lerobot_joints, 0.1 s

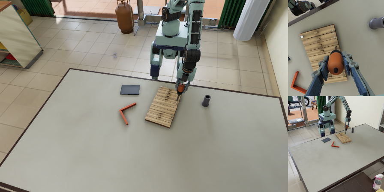R joints -35 38 -19 103 9 44 20, 492 138 172, -2 -11 -99, 14 98 -11, 37. Torso joints 409. Base. Camera 1201 131 1025, -57 -20 -80, -23 97 -8
{"j1.pos": -34.7, "j2.pos": 37.9, "j3.pos": -19.4, "j4.pos": 102.8, "j5.pos": 8.8, "j6.pos": 44.2, "j7.pos": 20.4, "grip.pos": 27, "t1.pos": 409.0, "forward.pos": 0.0, "left.pos": 0.0, "turn_left.pos": 0.0}

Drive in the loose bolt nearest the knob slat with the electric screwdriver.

{"j1.pos": -27.8, "j2.pos": 35.3, "j3.pos": -16.0, "j4.pos": 105.7, "j5.pos": 12.8, "j6.pos": 40.8, "j7.pos": 12.9, "grip.pos": 20, "t1.pos": 409.1, "forward.pos": 0.0, "left.pos": 0.0, "turn_left.pos": 0.0}
